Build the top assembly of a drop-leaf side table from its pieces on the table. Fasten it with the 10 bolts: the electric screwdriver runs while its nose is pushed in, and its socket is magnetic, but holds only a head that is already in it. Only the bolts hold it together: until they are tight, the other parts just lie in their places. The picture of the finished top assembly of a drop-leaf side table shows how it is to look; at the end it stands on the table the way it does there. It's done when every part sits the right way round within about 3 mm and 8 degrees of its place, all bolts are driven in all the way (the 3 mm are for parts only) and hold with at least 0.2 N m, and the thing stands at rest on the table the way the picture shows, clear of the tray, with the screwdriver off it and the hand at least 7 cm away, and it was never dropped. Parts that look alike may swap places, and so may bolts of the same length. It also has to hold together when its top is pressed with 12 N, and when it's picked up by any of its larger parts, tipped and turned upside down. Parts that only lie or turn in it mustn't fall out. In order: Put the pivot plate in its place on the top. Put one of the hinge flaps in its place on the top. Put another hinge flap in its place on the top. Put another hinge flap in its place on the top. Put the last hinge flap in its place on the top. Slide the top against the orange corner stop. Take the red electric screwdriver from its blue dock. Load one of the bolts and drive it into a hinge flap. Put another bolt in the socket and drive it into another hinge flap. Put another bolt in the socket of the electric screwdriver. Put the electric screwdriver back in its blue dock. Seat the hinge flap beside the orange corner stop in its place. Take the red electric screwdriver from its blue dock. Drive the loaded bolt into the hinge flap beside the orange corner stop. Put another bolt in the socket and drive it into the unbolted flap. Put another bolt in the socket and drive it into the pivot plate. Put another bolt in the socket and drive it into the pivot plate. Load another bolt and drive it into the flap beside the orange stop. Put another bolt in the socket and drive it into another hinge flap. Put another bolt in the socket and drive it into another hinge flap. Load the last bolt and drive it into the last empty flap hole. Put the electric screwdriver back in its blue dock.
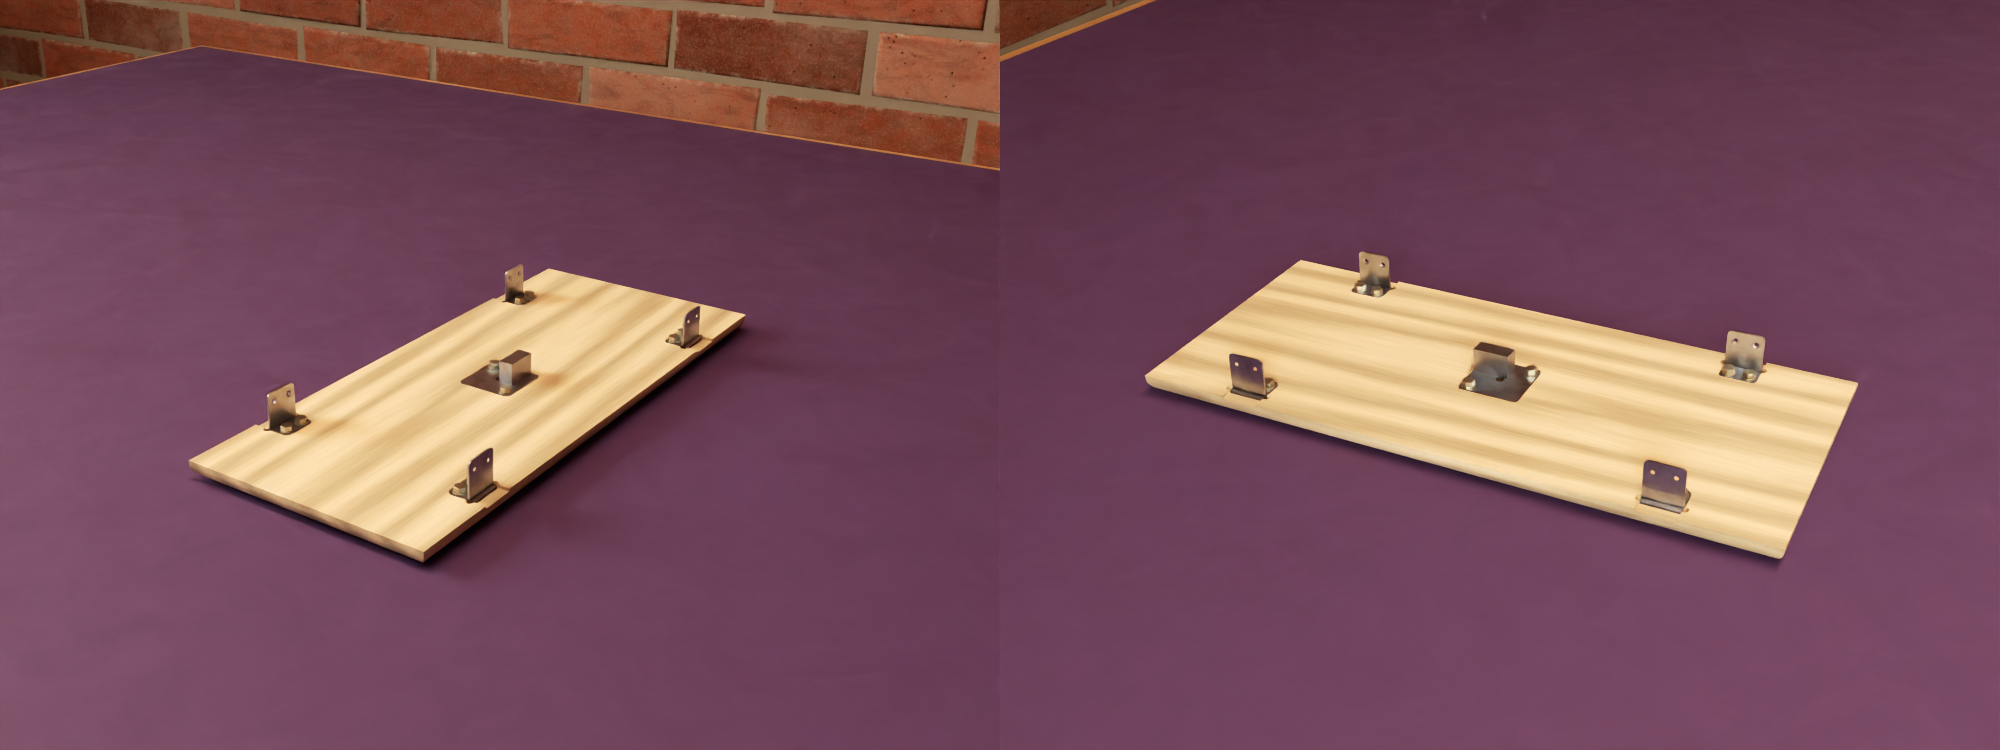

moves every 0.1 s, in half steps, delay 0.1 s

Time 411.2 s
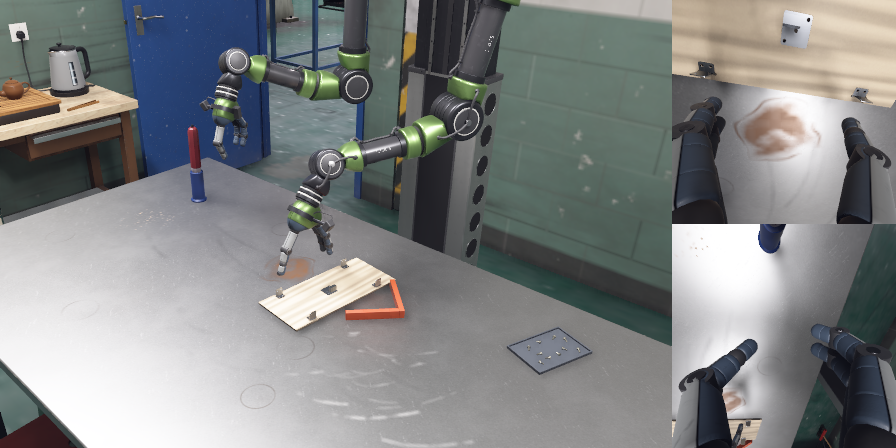C527 R427660670505598518543482588060t500461645i512538647m488538646e512623701 L485698579500600500430500428126t500575645i512426647m488426646e576621621

R404434566487522510500t500506499i500496499m500496499
R407434566485524508500t500511498i500492499m500492499
R409436564485524508500t500516497i500487498m500487498
R418446559485524505500t500498501i500500501m500501501
R434464549488520505500i500504501m500504501
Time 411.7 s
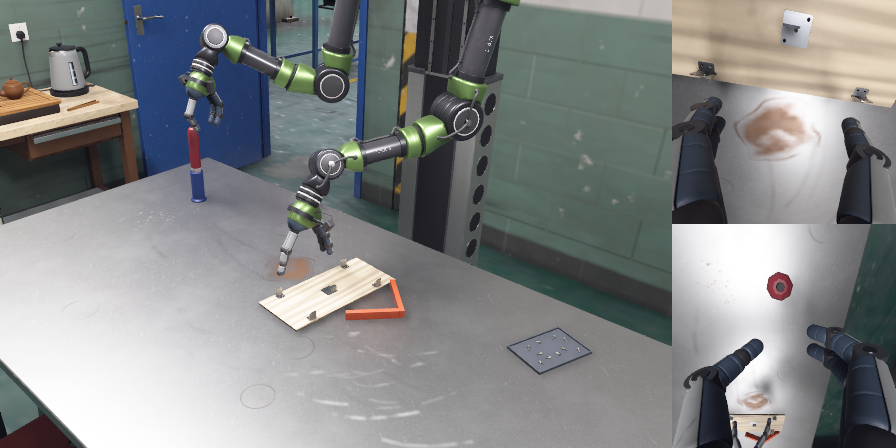C527 R407648683502600507557493582043t500471644i512531646m488531646e497622700 L485698579500600500430500428126t500575645i512426647m488426646e576621621

R453484539489516504500
R475502526
R490512515497506503500
hold
hold
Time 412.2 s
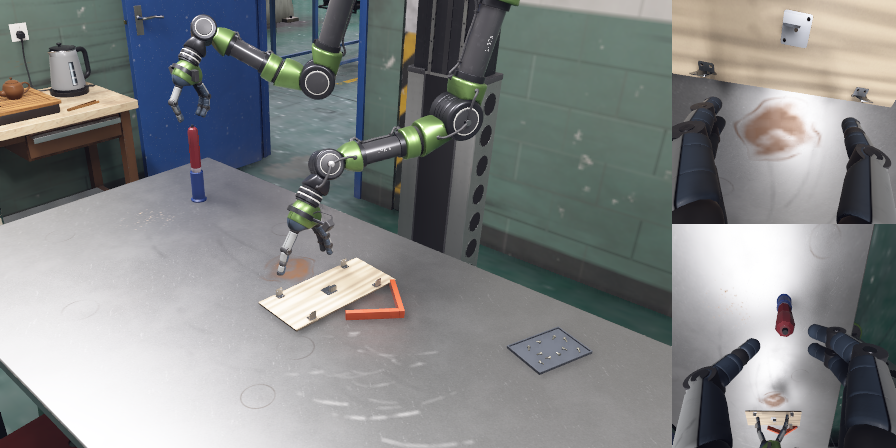C527 R398644690500600500566500576053t500464646i512534647m488534646e490620702 L485698579500600500430500428126t500575645i512426647m488426646e576621621

hold
hold
hold
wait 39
R503508500500510500500
R503520500500520500500
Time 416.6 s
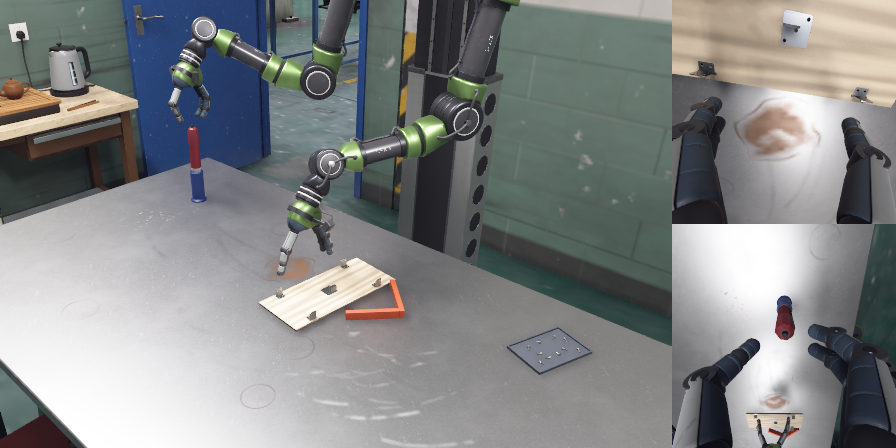C527 R397645690500600500566500575053t500464646i512534647m488534646e490621702 L485698579500600500430500428126t500575645i512426647m488426646e576621621

R504538498499530502500
R507552498499534502500
R507566498500532500500
R507576498500524500500
R506586500500516500500
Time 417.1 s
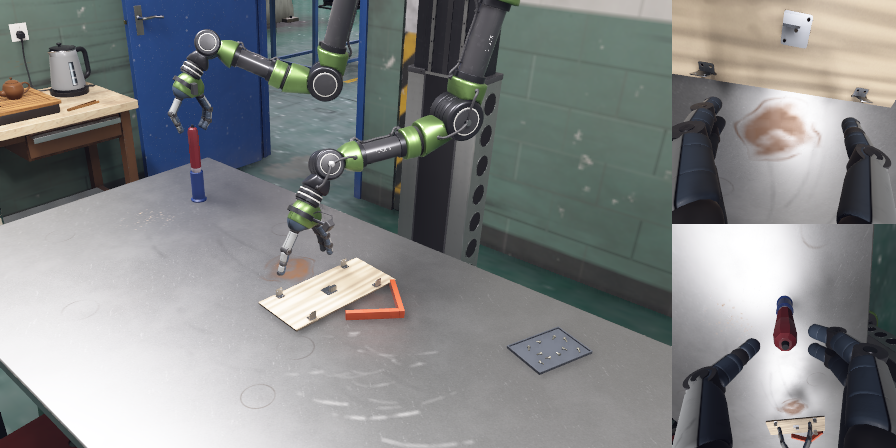C527 R398655690500600500580500561053t500464646i512535647m488534646e495622702 L485698579500600500430500428126t500575645i512426647m488426646e576621621

R503588503
R503582503
R503572503
R503550500
hold
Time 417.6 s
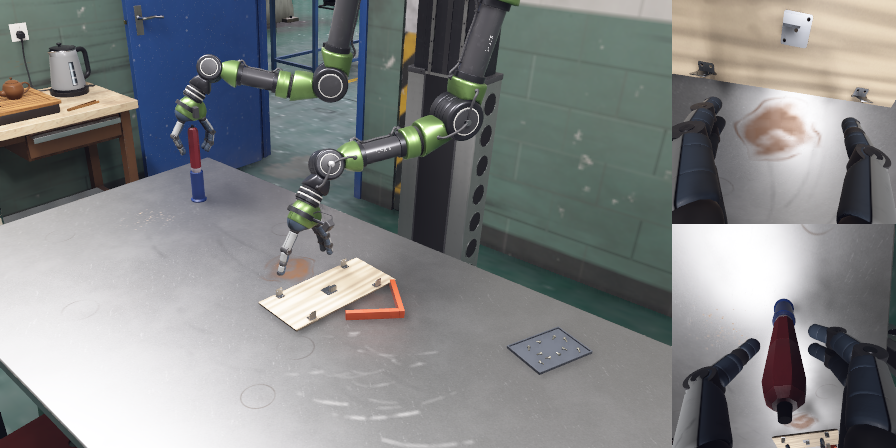C527 R398671690500600500583500556053t500464646i512535647m488534646e499622701 L485698579500600499430500428126t500575645i512426647m488426646e576621621

hold
hold
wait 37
R502500501
R500502500500498500500
R499504502
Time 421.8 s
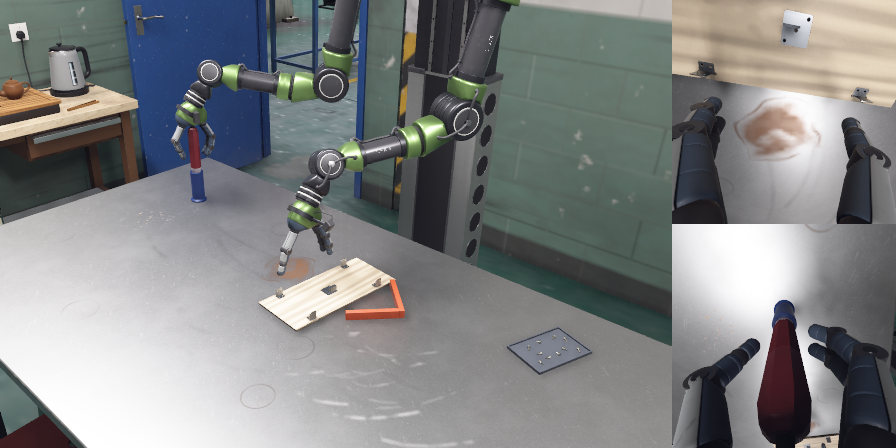C527 R398674690500600500583500556053t500464646i512535647m488534646e499622701 L485698579500600500430500428126t500575645i512426647m488426646e576621621

R500506500
R502506501
R503506500
R503506500
R503498500
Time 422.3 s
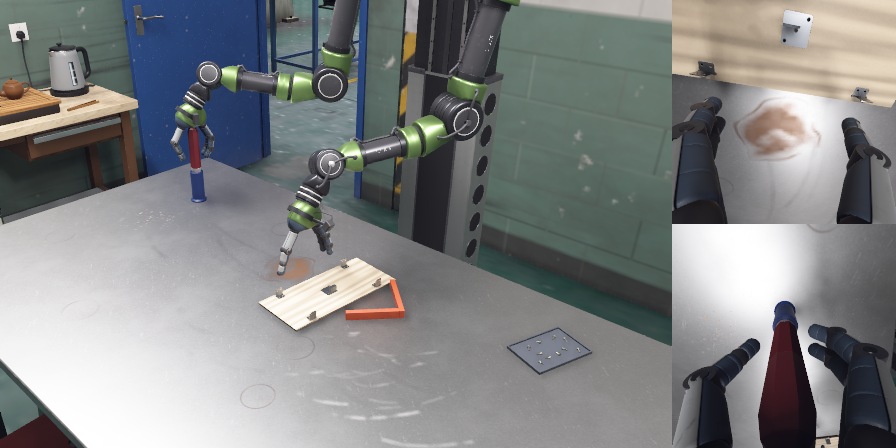C527 R397675690500600500582500557053t500464646i512535647m488534646e499622701 L485698579500600500430500428126t500575645i512426647m488426646e576621621

hold
hold
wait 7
Rt500503500i500498500m500498500
Rt500511500i500489500m500489500
Rt500512500i500488500m500488500
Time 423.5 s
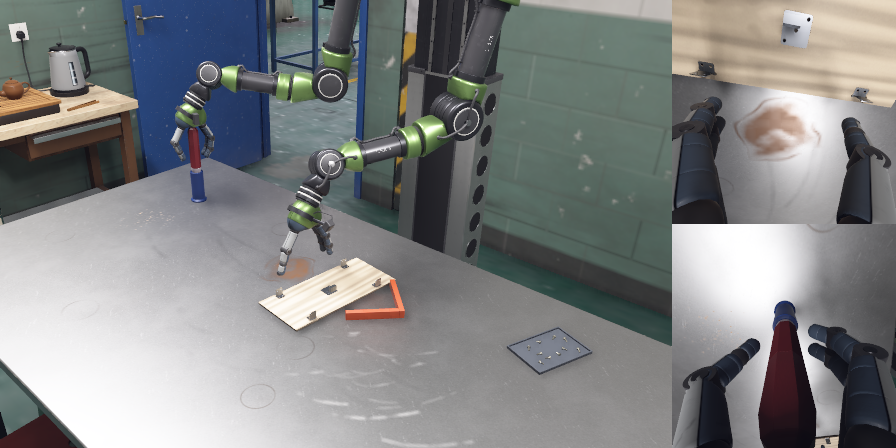C527 R397675690500600500582500557053t500465646i512534647m488534646e499622701 L485698579500600500430500428126t500575645i512426647m488426646e576621621

Rt500513500i500488500m500488500
Rt500513500i500488500m500488500
Rt500503499i500499500m500499500
Rt500508497i500494498m500494498
Rt500515492i500488495m500488495
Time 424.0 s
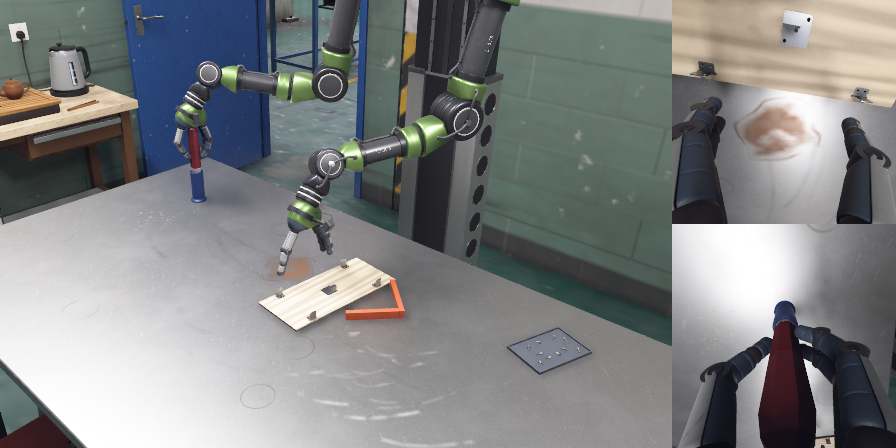C527 R397675690500600500582500557024t500480646i512521647m488521647e499622701 L485698579500600500430500428126t500575645i512426647m488426646e576621621

R503498500t500522490i500483494m500482494
Rt500520491m500484494
Rm500484494
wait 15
Rm500484494
hold
hold
R503494500
R503478500
R503460500
R504438501i500485494
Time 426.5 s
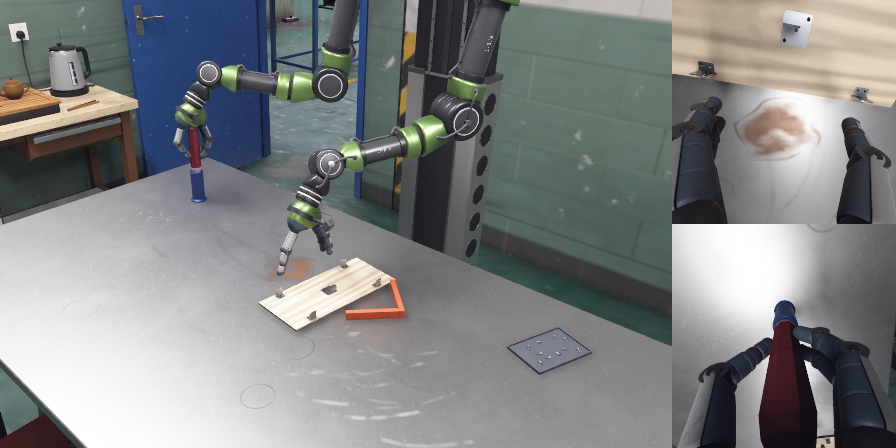C527 R397674690500600500582500557019t500482644i512518646m488519646e499622701 L485698579500600500430500428126t500575645i512426647m488426646e576621621

R504420501
R504410501
R502406501t500519492
R503408500
R501410498
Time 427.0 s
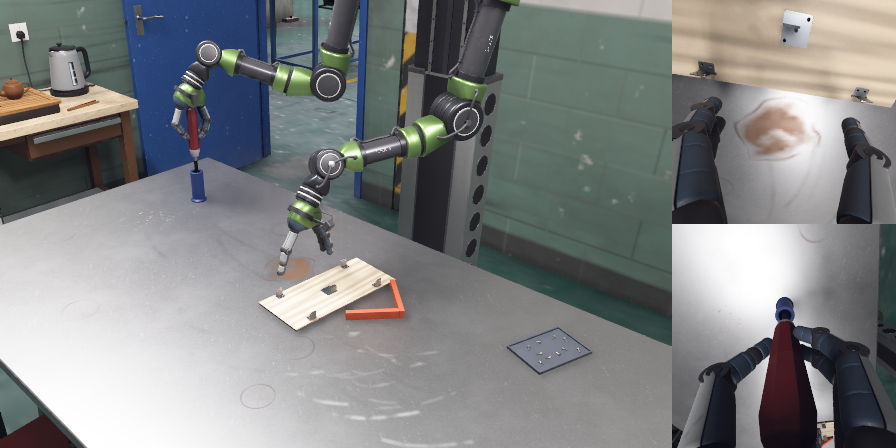C527 R397659690500600500582500557019t500482644i512518646m488519646e497622701 L485698579500600500430500428126t500575645i512426647m488426646e576621621

R501420498
R501434498
R503458500
hold
hold
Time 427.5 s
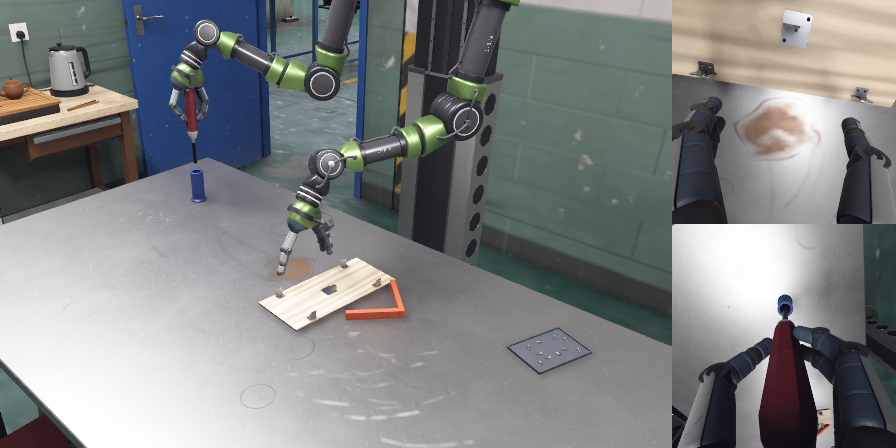C527 R397646690500600500582500557019t500482644i512518646m488519646e493621701 L485698579500600500430500428126t500575645i512426647m488426646e576621621

hold
hold
hold
hold
hold
hold
hold
hold
hold
hold
hold
hold
hold
hold
hold
hold
Ri500484494
hold
Rm500483493
hold
hold
hold
hold
hold
hold
hold
hold
hold
hold
hold
hold
Rt500518493
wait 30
R504492501
R506480500503504503500
R507470501506506505500
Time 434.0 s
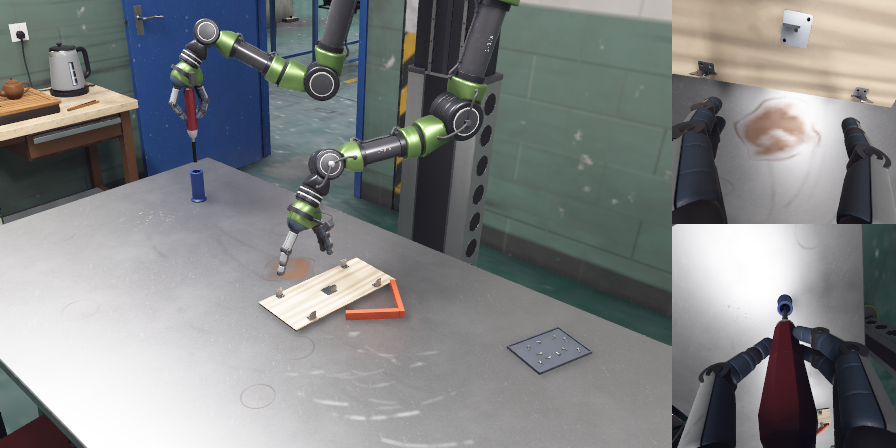C527 R397645690500600500582500557019t500482645i512518646m488518646e493621701 L485698579500600500430500428126t500575645i512426647m488426646e576621621

R508462499510508506500
R508464499510506506500
R507472498
R506484500
R503492500502502501500
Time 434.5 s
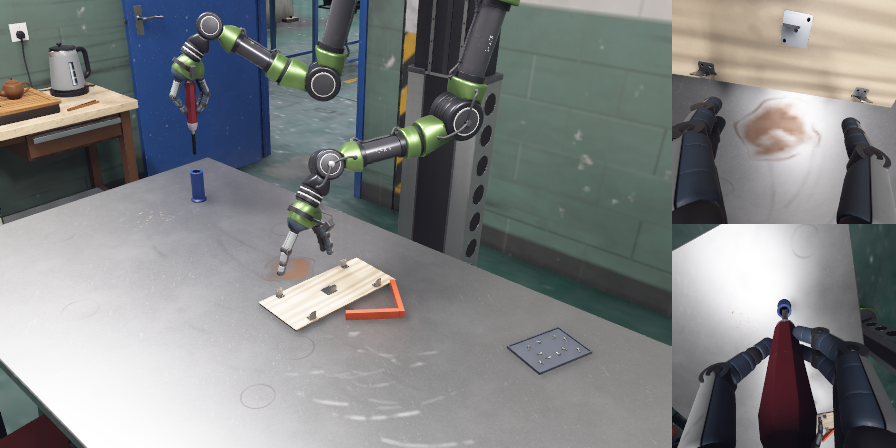C527 R398640690497600506584500554019t500482645i512518646m488518646e493621701 L485698579500600500430500428126t500575645i512426647m488426646e576621621

hold
hold
hold
hold
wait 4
B501505500
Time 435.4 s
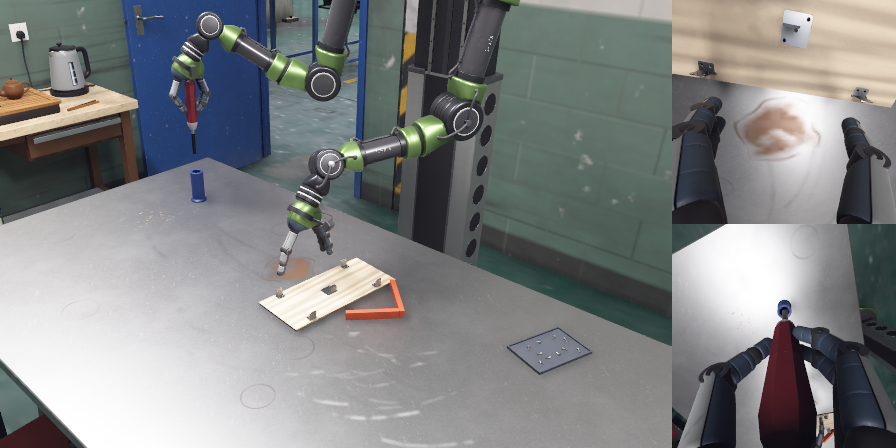C527 R398639690496600506585500553019t500482645i512518646m488518646e493621701 L485698579500600500430500428126t500575645i512426647m488426646e576621621

B504518500
B507531500
R511490491i500484493 B508537500
B507532500
B504518500
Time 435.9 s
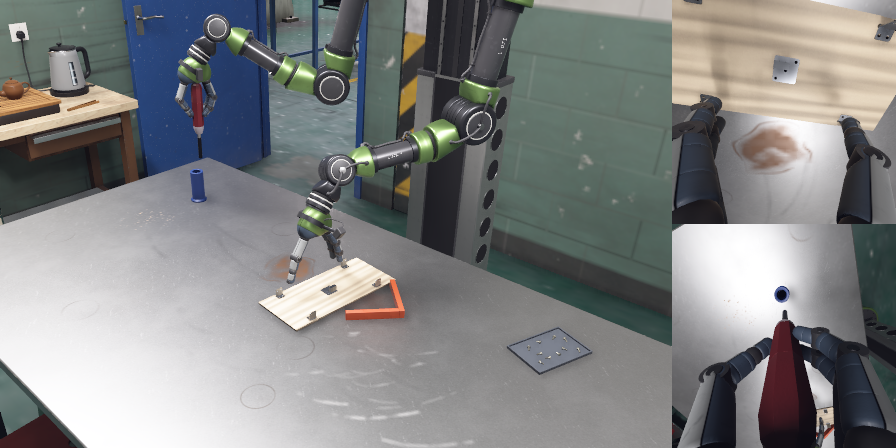C527 R406639679496600506585500553019t500482645i512518646m488518646e500621692 L493698568500600500430500428126t500575645i512426647m488426646e583621612

hold
hold
hold
hold
hold
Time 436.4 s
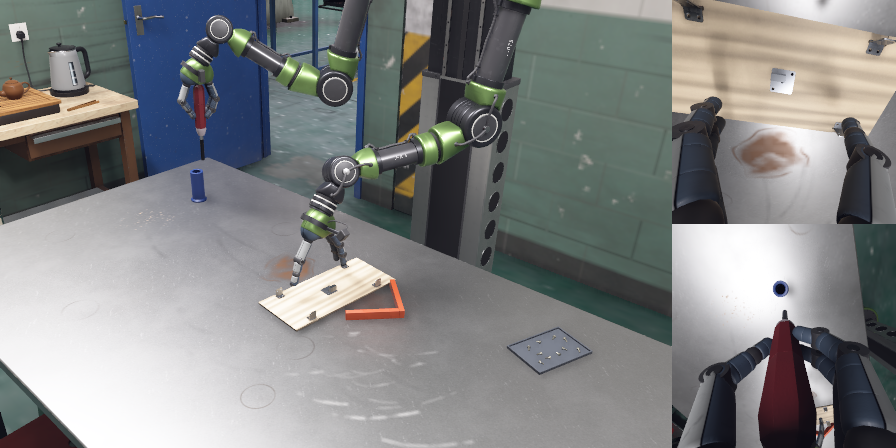C527 R406640679497600506585500553019t500482645i512518646m488518646e502621688 L493697568500600499430499428126t500575645i512426647m488426646e585621608

hold
hold
hold
hold
hold
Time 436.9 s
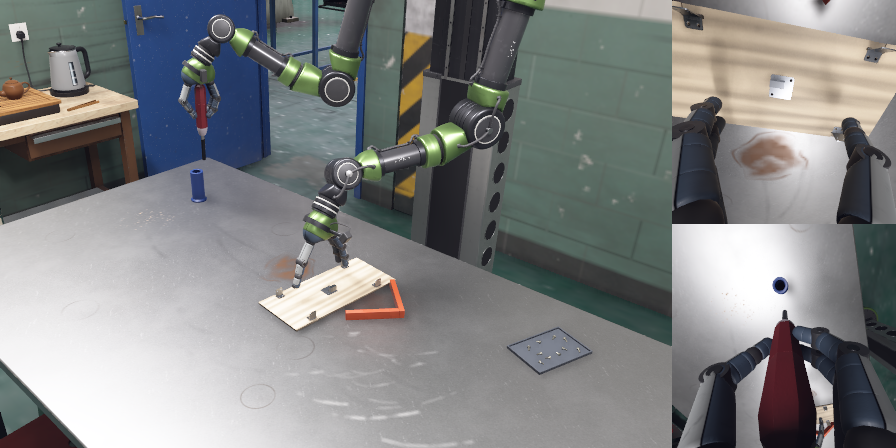C527 R407639677496600506585500553019t500482645i512518646m488518646e502621688 L495698566500600500431500428126t500575645i512426647m488426646e585621608

hold
hold
hold
hold
hold
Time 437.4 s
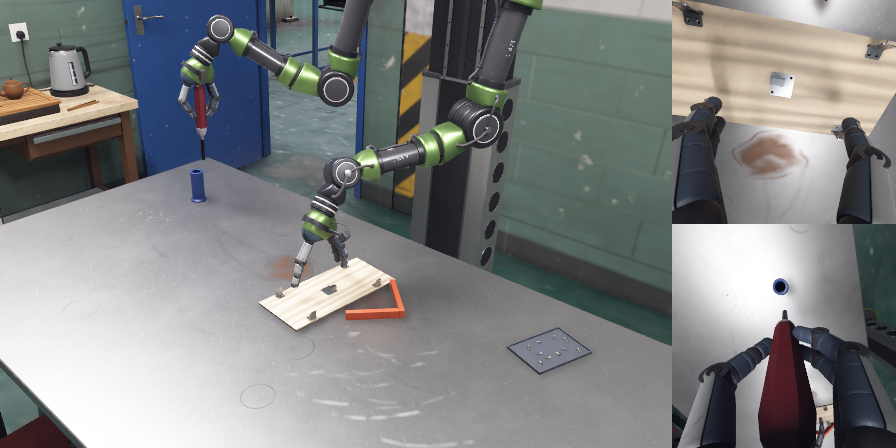C527 R407639677496600506585500553019t500482645i512518646m488518646e502621688 L494698567500600500430500428126t500575645i512426647m488426646e585621608

hold
hold
hold
hold
hold
hold
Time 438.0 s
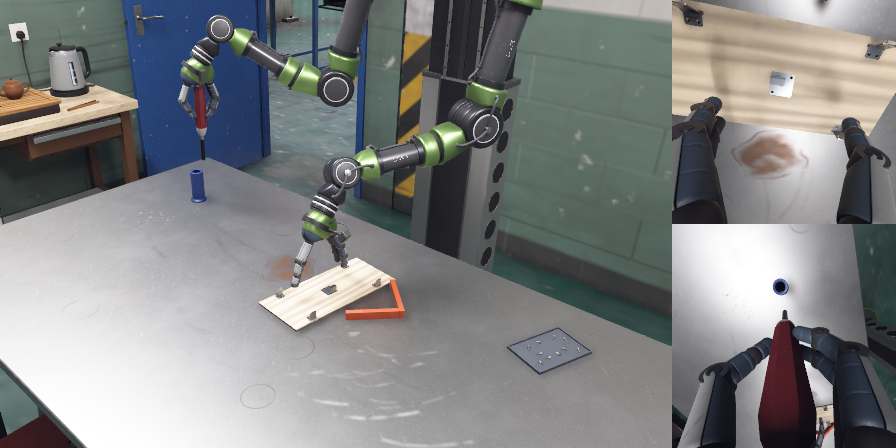C527 R407639677496600506585500553019t500482645i512518646m488518646e502621688 L494698567500600499430500428126t500575645i512426647m488426646e585621608

hold
hold
hold
hold
hold
hold
hold
hold
hold
hold
hold
hold
Rm500483493
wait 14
Rt500518494
hold
Rt500518493
hold
hold
hold
hold
hold
hold
hold
hold
hold
hold
L507498498500496500500t500495500i500505500m500505500
L528498489500484500500t500496501i500504501m500504501
L552498476500470500500t500489504i500508503m500508503
L581498464500452500500t500481504i500514503m500514503
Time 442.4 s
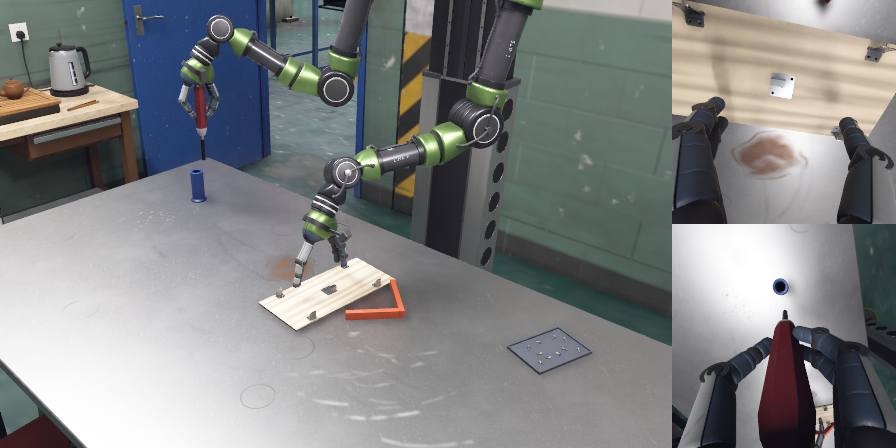C527 R407639677496600506585500553019t500482645i512518646m488518646e502621688 L495698566500600499432500427125t500572646i512429647m488430647e586621609

L600498454500440500500t500482504i500514503m500514503
L615498448500430500500t500483502i500514502m500514502
L620498445500424500500t500490500i500508501m500508501
L622496441498422499500t500491499i500508500m500508500
L622496441498422499500t500496498i500504499m500504499
